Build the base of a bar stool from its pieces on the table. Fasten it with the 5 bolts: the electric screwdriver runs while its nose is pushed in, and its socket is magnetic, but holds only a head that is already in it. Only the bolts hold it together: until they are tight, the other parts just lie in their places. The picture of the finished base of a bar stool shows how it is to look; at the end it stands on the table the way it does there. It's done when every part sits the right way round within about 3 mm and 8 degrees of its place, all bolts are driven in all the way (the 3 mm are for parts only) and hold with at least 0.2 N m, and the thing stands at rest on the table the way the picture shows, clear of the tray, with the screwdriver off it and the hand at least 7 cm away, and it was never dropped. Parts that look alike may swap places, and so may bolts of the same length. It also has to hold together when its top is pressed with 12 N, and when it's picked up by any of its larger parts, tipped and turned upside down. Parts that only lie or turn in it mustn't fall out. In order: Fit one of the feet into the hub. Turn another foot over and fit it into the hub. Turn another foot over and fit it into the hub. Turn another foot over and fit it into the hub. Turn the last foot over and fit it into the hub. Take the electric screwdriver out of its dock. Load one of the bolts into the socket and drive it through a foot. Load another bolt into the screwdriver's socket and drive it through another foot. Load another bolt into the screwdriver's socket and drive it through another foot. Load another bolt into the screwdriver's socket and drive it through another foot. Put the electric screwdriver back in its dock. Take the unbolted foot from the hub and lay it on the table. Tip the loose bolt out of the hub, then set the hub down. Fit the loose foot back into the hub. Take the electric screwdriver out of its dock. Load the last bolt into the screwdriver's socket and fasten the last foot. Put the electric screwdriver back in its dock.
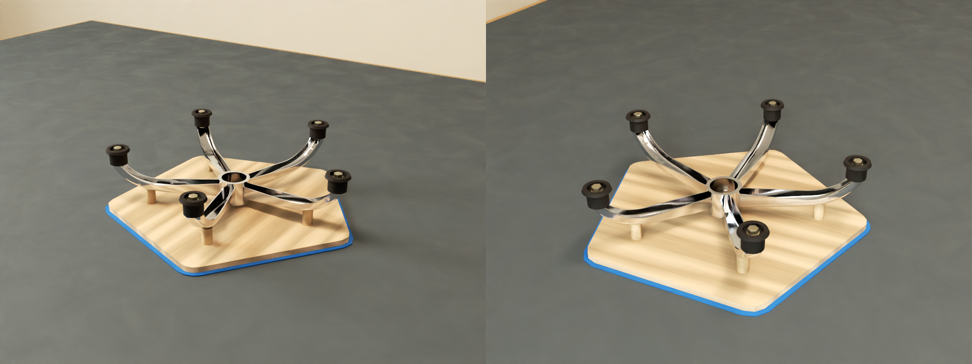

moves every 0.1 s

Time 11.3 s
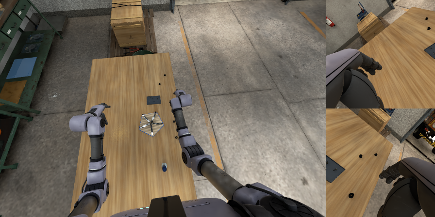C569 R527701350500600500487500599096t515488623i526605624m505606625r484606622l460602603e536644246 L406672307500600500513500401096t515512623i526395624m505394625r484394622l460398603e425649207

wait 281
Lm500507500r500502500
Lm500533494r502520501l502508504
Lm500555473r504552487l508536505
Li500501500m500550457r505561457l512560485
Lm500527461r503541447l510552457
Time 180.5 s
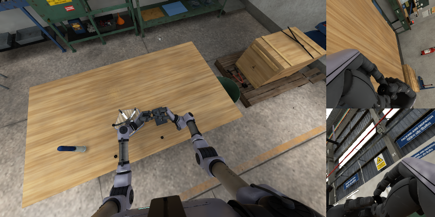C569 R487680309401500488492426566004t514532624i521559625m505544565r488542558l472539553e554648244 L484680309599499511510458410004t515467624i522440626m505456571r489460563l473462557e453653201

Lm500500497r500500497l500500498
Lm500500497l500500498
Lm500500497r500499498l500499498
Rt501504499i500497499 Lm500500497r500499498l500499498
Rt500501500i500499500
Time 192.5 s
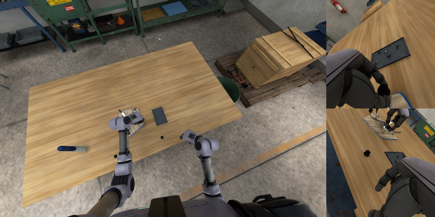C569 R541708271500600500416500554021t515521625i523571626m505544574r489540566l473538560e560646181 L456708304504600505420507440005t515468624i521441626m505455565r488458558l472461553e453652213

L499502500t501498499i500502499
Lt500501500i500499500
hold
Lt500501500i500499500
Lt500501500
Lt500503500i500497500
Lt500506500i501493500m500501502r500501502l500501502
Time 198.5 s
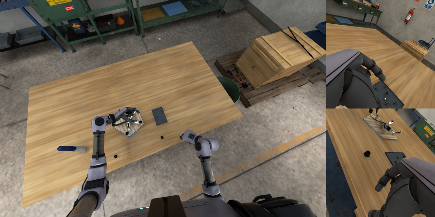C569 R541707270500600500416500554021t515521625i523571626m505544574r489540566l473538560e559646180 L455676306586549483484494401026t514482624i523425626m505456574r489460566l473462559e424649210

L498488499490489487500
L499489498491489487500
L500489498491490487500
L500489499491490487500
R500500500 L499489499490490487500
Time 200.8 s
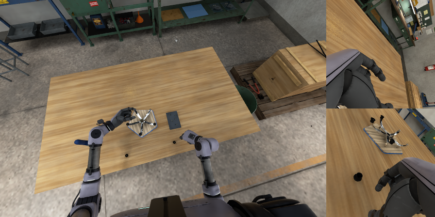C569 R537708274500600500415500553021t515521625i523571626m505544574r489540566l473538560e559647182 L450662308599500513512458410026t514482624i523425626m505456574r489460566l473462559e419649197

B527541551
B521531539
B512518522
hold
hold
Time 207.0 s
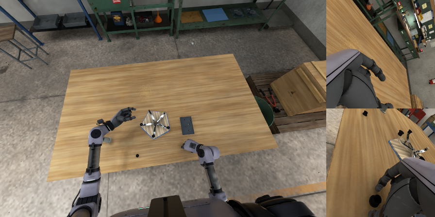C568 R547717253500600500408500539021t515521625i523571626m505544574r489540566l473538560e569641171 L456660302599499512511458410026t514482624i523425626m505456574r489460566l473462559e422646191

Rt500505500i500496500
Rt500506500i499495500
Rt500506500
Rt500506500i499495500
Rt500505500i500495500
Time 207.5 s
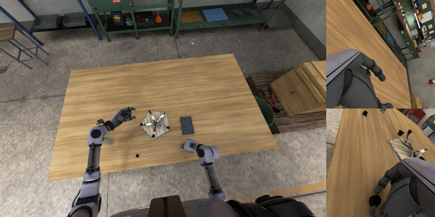C568 R546717253500600500408500539011t515529625i522566626m505544574r489540566l473538560e569641171 L456660302599499512511458410026t514482624i523425626m505456574r489460566l473462559e422646191

Rt500505500i500495500
Rt500505500i500495500
Rt500505500i500495500
Rt500503499i500497499
Rt501507497i500494497m500500498r500500498l500500498
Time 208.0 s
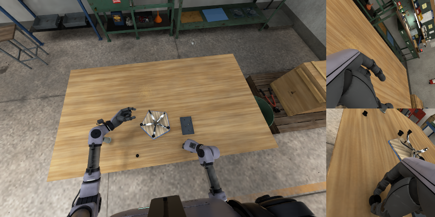C568 R546717253500600500408500539004t515533625i522561626m505544574r489540566l473538560e569641171 L456660302599499512511458410026t514482624i523425626m505456574r489460566l473462559e422646191

Rm500500497r500500497
Rt501508498i499492498m500500497l500500497
Rm500500497r500500497
Rm500500497r500500497l500500498
Rt502507498m500500497l500500498
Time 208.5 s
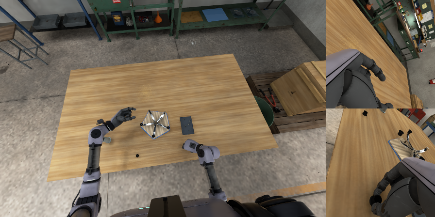C568 R546717253500600500408500539003t514534624i522560626m505544569r489540562l473538556e569641171 L456660302599500512511458410026t514482624i523425626m505456574r489460566l473462559e422646191

Rm500500497r500501497l500500498
Rm500500497l500501498
Rm500501498
Rr500501499l500501499
Rl500501499
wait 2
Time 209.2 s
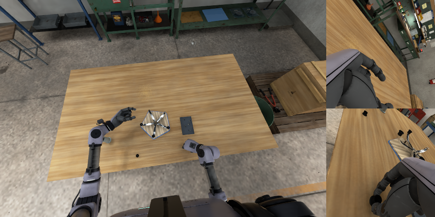C568 R546717253500600500408500539003t514534624i522560626m505545565r488542558l472540553e569641171 L456660302599499512511458410026t514482624i523425626m505456574r489460566l473462559e422646191

R500499500 L502501500
R500497500t503507498 L504503500
R500492501500500501500 L509509501
R499488502499500502500 L515516502
R496484505498500505500 L521521503
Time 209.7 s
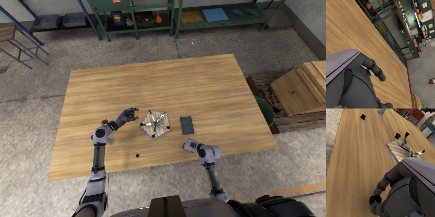C568 R546713254498600500408498539004t515533624i522560626m505545565r488542558l472540553e570641171 L461665303599499512511458410026t514482624i523425626m505456574r489460566l473462559e427648192

R492483511498501509500 L525524503
R487484515497501513500t501508498 L528525503
R483485519496502516500 L528525501
R482486522496502517500 L525520501
R481485524496502518500 L522515501
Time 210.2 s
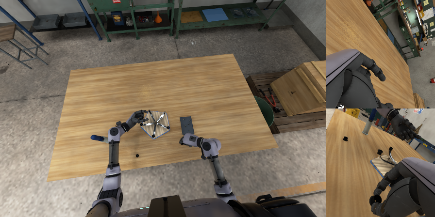C568 R537705263473596494412478542003t515534624i522560626m505545565r488542558l472540553e577644179 L475677304599499512511458410026t514482624i523425626m505456574r489460566l473462559e443651195

R481485525496502519500 L519509502
R481485524496502519500 L516505502
R481487523496502518500 L515501502
R482488522496502518500 L515500502
R483489521496502518500 L513500502
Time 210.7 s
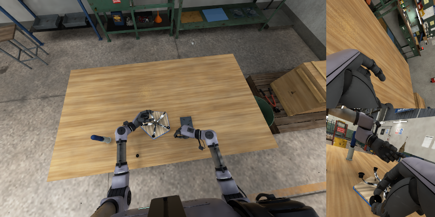C568 R526697275443581489425454548003t515534624i522560626m505545565r488542558l472540553e581647193 L484678305599499512511458410026t514482624i523425626m505456574r489460566l473462559e453651197

R483490521496502518500t502507498 L512500502
R482491520496502518500 L508499501
R482489521496502518500 L504499501
R482489522496502518500
R481489523496502518500
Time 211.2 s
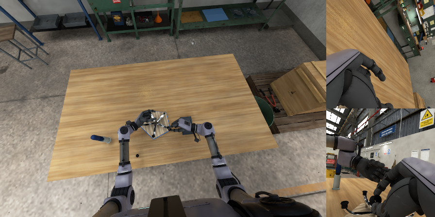C568 R515691286420558486445437554004t515534624i522560626m505545565r488542558l472540553e578650206 L487678305599499512511458410026t514482624i523425626m505456574r489460566l473462559e456651197

R479490523496502518500
R478490522496503518500
R479490521496502517500i499492497
R480490521496502517500
R480489522496502517500
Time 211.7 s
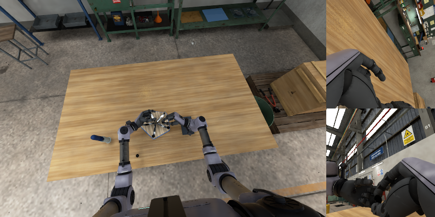C568 R504684297405528486469427561004t515533624i522560625m505545565r488542558l472540553e570651222 L487678305599499512511458410026t514482624i523425626m505456574r489460566l473462559e456651197

R480489521496502517500
R479490519496502516500
R478490518496502514500
R478492513497501511500
R481496507499501507500
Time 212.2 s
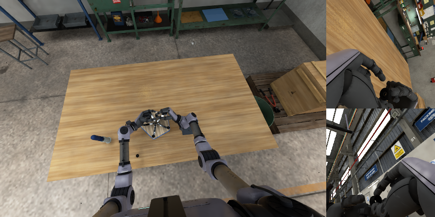C568 R492678306401502487490426566004t515533624i522560625m505545565r488542558l472540553e560648237 L487678305599499512511458410026t514482624i523425626m505456574r489460566l473462559e456651197

R486498503
R491499501500500501500
hold
hold
hold
hold
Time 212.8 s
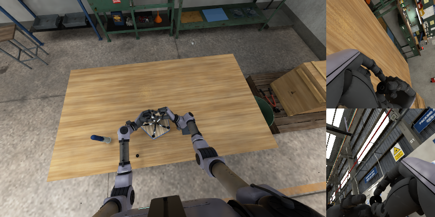C568 R489678307401500488492425566004t515533624i522560625m505545565r488542558l472540553e556646240 L487678305599499512511458410026t514482624i523425626m505456574r489460566l473462559e456651197

hold
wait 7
Lt501496500i500503500
L498500502t501494500i500505500
L497499503i499505500
Lt500496500i500505500
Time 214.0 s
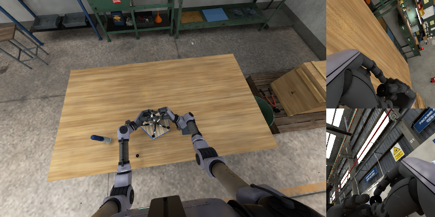C568 R489678307401500488492425566004t515533624i522560625m505545565r488542558l472540553e557646240 L486678306599499512511458410018t515477624i523430626m505456574r489460566l473462559e456651198

L499500500t500497500i500505500
Lt500497500i500506500
Lt500496500i500506500
Lt500496500i500506500
Lt500496500i500506500
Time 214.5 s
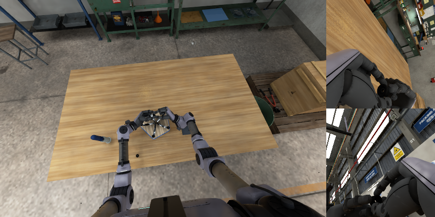C568 R489678307401500488492425566004t515533624i522560625m505545565r488542558l472540553e557646240 L486678306599499512511458410009t515471624i522438626m505456574r489460566l473462559e455651198

Lt500496500i500506500
Lt500496500
Lt500498500i500501499
Lt500497499i499507498m500500499r500500499
Lt500494498i499509497m500500497r500500497l500500497
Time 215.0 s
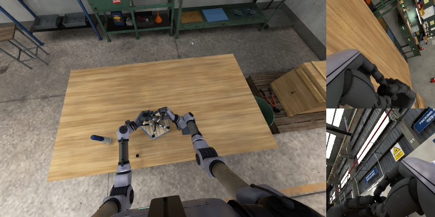C568 R489678307401500488492425566004t515533624i522559625m505545565r488542558l472540553e557646240 L486678306599499512511458410005t515469624i521441626m505456573r489460565l473462559e455651198

hold
Lt501494498m500500497r500500497
Li499508497m500500497r500500497l500500498
Lm500500497l500500498
R500500500 Lm500500497r500500497l500500498
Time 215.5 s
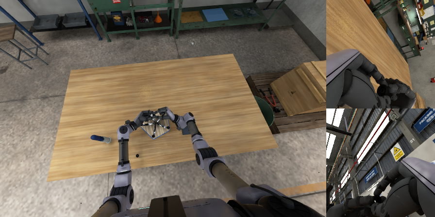C568 R489678307401500488492425566004t515533624i522559625m505545565r488542558l472540553e557646240 L486678306599499512511458410005t515469624i521442626m505456568r489460561l473462555e455651198

Rt502506499i499494498 Lt501494499m500500497r500499498l500499498
Rt501503499i500497499
Rt500500499i500501500 Lr500499499
R500500501t500499500 Lr500499499l500499499
Ri500501500
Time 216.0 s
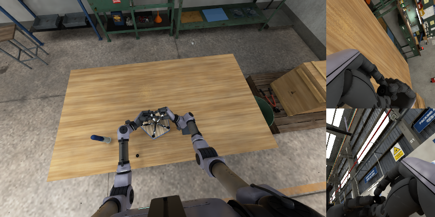C568 R489678307401500488492425566007t515531624i522561625m505545565r488542558l472540553e556646240 L486678306599499512511458410005t515469624i521442626m505456566r488458558l473461553e455651198

Rt500499500i500501500
Rt500498500i500502500
Rt500494500i500506500m500500502r500499502l500499501 Lt502493499
Rt500492500i501509500m500499505r500499504l500499504
Rt500493500i501508500m500500506r500499505l500499504
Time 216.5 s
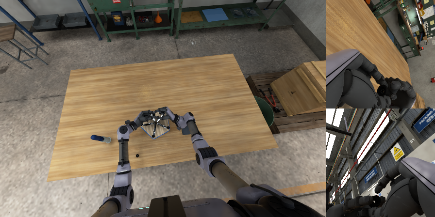C568 R489678307401500488492425566017t515524625i522568625m505544569r489541561l473539555e556646240 L486678306599499512511458410005t515469625i521442626m505456566r488458558l472461553e455651198

Rm500499505r500499505l500499504
Rm500500504r500499504l500499503
Lt502493498
hold
hold
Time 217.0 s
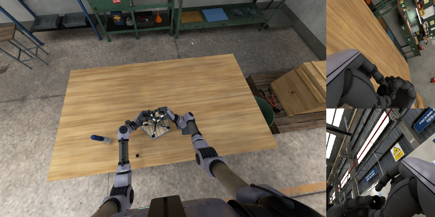C568 R489678307401500488492425566021t515521625i523571625m505544574r489540566l473538559e557646240 L486678306599499512511458410005t515469624i521442626m505456566r488458558l472461553e455651198

Li499507498
hold
hold
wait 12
R501500500 L499500500
R503500500 L497500501
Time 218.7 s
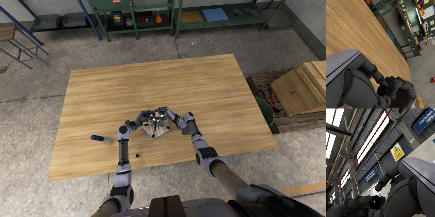C568 R489678307401500488492425566021t515521625i523571625m505544574r489540566l473538559e557646240 L485678306599499512511458410005t515469624i521442626m505456566r488458558l472461553e455651198

R508500500499500500500 L493501502500500501500
R514500501 L489501502500501503500
R518500501497500500500 L486502505501502507500
R521499500494500499500 L483503509502503512500
R522500499490500499500t500497500i500504500 L481504512503504515500
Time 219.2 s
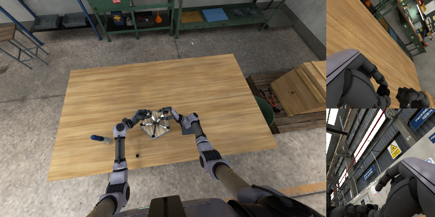C568 R498677307401501488491430571021t515521625i523571625m505544574r489540566l473538559e562648237 L478680309599512509513461409005t515469624i521442626m505456566r488458558l472461553e451651201

R522502497487500499500t500496500 L481504514503505517500
R520502496485500498500 L481503516503506518500
R519500496484500498500 L480503518503505518500
R519500496483501498500 L479504517503505518500
R519501497483501498500 L480504515503505518500
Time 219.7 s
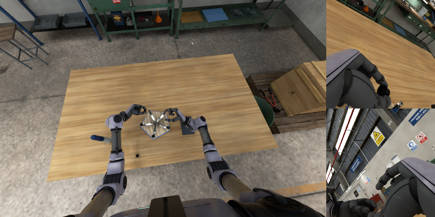C568 R508678305401501488489454588027t515518625i523575625m505544574r489540566l473538559e570650224 L467683317591542501515471405005t515469624i521442626m505456566r488458558l472461553e446650212

R520501497483500498500 L481504515503506518500
R520500497484500499500 L482505515503505518500
R520500496484500498500 L481505516504505518500
R519500496484500498500 L481505515503505518500
R519500496484500498500 L481504516503505518500
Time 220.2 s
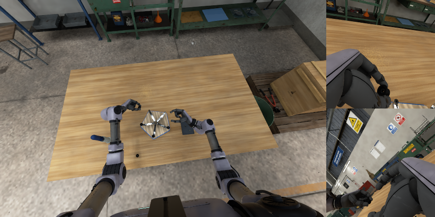C568 R519678303401500487487482598027t515518625i523575625m505544574r489540566l473538559e579650215 L456687325572569496513481403005t515469624i521442626m505456566r488458558l472461553e445648222

R520500496484501498500 L482504517503505518500
R521500495483500498500 L482505516503505518500
R520500495484500498500 L483505514503505518500
R519500496484500498500 L483504515504506519500
R518500497484500498500 L483505516503505518500
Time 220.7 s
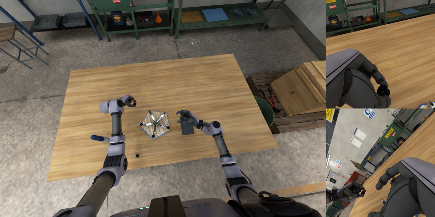C568 R530678301401501488488512598027t515518625i523575625m505544574r489540566l473538559e589647208 L446690333546589495507491401005t515469624i521442626m505456566r488458558l472461553e446644232

R519500498483500498500 L483506516503505518500
R520500498483500498500 L483506516504505518500t501493498
R519500498485500499500 L483506514504505518500
R517501497487500499500 L483506514503505518500
R513501498490500499500 L484505514503505518500
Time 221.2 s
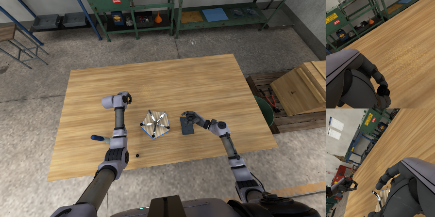C568 R539678300401500488489539591027t515518625i523575625m505544574r489540566l473538559e598643206 L435694341515599498500498400004t515469624i521442626m505456566r488458558l472461553e448641240

R507500498494500499500 L487504513503504515500
L490503509502503511500
L493503505501502507500
hold
hold
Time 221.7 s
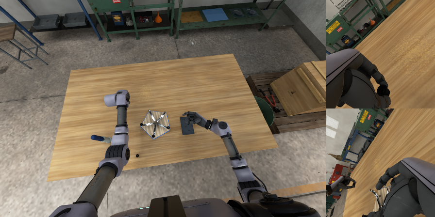C568 R540678300401500488489542590027t515518625i523575625m505544574r489540566l473538559e599642205 L431695344501600500496500400004t515469624i521442626m505456566r488458558l472461553e449639243

hold
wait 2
B499499500
B496493500
B489482501
B480469502
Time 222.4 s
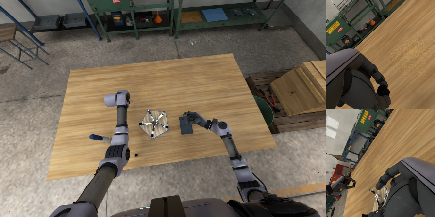C569 R538676299401500488489542590027t515518625i523575625m505544574r489540566l473538559e598640204 L429692344501600500496500400004t515469624i521442626m505456566r488458558l472461553e448636242

L504502498500500500500 B473459502
B469452502
B468449502
B469451502
B473456502
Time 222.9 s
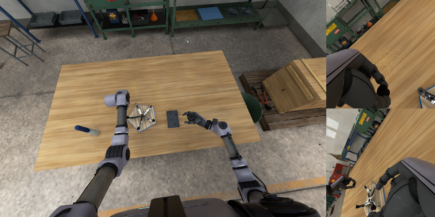C568 R540680303401500488489542590027t515518625i523575625m505544574r489540566l473538559e596644210 L432697348501600500496500400004t515469624i521442626m505456566r488458558l472461553e447640248

B478465502
R499500501 B486478501
B494491500
Lt502493499
hold
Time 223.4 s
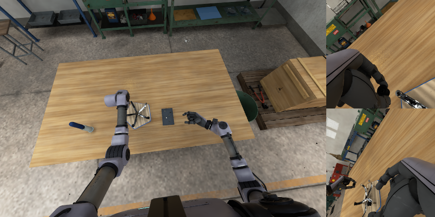C569 R543679301401500488489542590027t515518625i523575625m505544574r489540566l473538559e602643207 L434696346500600500496500400005t515469624i521442626m505456566r488458558l472461553e453639245

hold
Lt502493498
hold
hold
hold
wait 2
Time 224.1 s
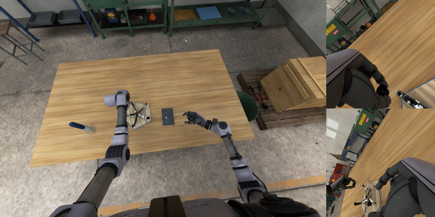C569 R544679301401500488489542590027t515518625i523575625m505544574r489540566l473538559e602643207 L435696346501600500496500400004t516469624i521442626m505456566r488458558l472461553e453639245

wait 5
Lt501493498
hold
hold
hold
hold
L501503500501500500500
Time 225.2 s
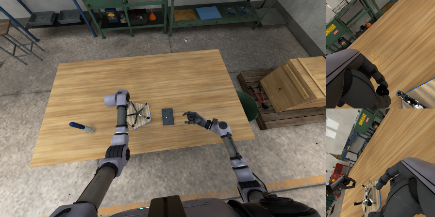C569 R544679301401500488489542590027t515518625i523575625m505544574r489540566l473538559e602643207 L435696346501600500496500400004t515469624i521442626m505456566r488458558l472461553e453639245

L503507501502500499500
L505512501503500499500
L506514501503500499500
L506514500503500499500
L505513499503500498500
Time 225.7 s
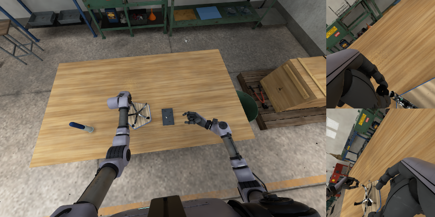C569 R544679301401500488489542590027t515518625i523575625m505544574r489540566l473538559e602643207 L437701347502600505496505400004t515469624i521442626m505456566r488458558l472461553e453640244

L503511499
L501508500
L501504502
L500502501
L500501500
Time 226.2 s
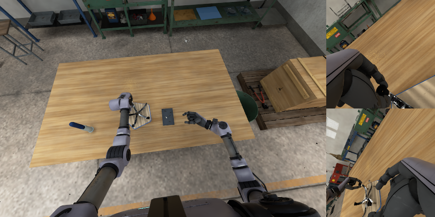C569 R544679301401500488489542590027t515518625i523575625m505544574r489540566l473538559e602643207 L438705347504600506496506400004t515469624i521442626m505456566r488458558l472461553e453640244

L500501500
L501501500
L501501501
hold
L500501500
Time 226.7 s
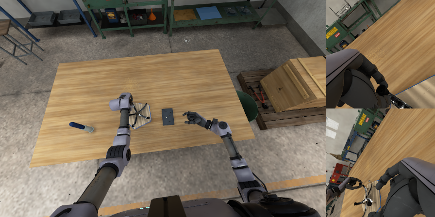C569 R544679301401500488489542590027t515518625i523575625m505544574r489540566l473538559e602643207 L438706347504600506496506400004t515469624i521442626m505456566r488458558l472461553e453640244

hold
hold
L499500500
hold
hold
